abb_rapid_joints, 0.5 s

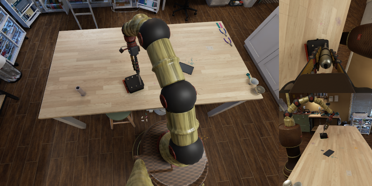R joints -15 45 17 67 -1 78 88, 613 154 203, -44 -15 -88, -84 -27 47, 32. Torso joints 291. Base. Camera 44 190 1000, 41 -4 -91, -9 -100 0
MoveAbsJ [-15.3,45.2,17.5,67.0,-1.3,77.6,88.1], vmax, fine, tool0;
g_MoveTo 31.7;
Set_torso [291.3];
Set_base [0.0,0.0,0.0];

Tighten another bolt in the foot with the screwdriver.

MoveAbsJ [-15.3,48.1,15.7,63.4,-0.9,81.6,88.0], vmax, fine, tool0;
g_MoveTo 0.0;
